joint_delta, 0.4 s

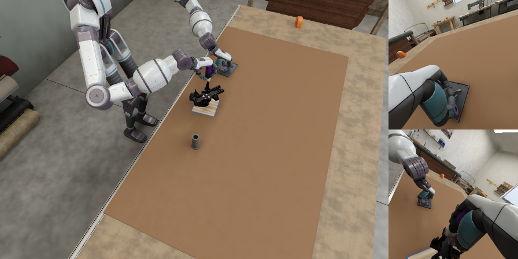R joints 57 44 -47 114 59 -54 -4, 671 -71 960, 19 15 -97, 56 80 23, 25, tips 21 37 152, 32 82 153, 10 84 153. L joints 53 46 -61 106 15 -76 96, 678 220 763, 9 -16 -98, -82 -57 2, 0, tips 24 -49 132, 28 -68 134, 9 -54 85. Torso joints 511. Base. Camera 1094 -1167 2033, -25 54 -80, 91 42 0

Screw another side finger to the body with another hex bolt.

R499499499498500500500485t504523493i498490497m499488496 L511506497511509491501500t501494498i501505498m500500498 T499 B500500500
